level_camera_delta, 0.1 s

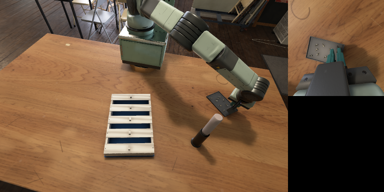R 491 596 426, 28 90 33, 76 -1 -65, 11. Camera 651, 3 79 62, 100 -4 0

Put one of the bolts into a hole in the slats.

R499505499507500494500
